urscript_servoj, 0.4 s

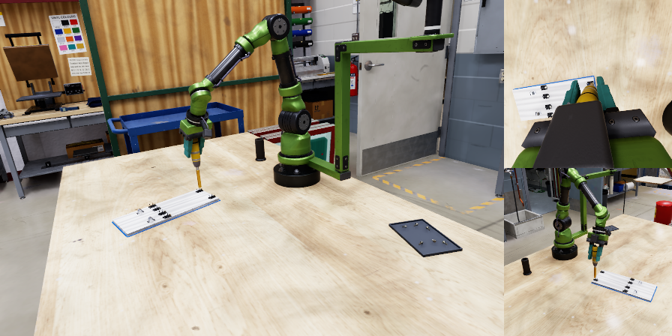R joints -16 7 -19 122 -45 55 78, 345 -100 152, 11 -41 -91, -97 -25 -1, 33. Camera 621 1013 473, -38 -86 -33, -90 43 -8
servoj([-0.2726, 0.1147, -0.3243, 2.1359, -0.7790, 0.9649, 1.3633])
rq_move(165)

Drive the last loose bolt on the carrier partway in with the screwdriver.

servoj([-0.2716, 0.1117, -0.3254, 2.1416, -0.7806, 0.9625, 1.3645])
rq_move(255)
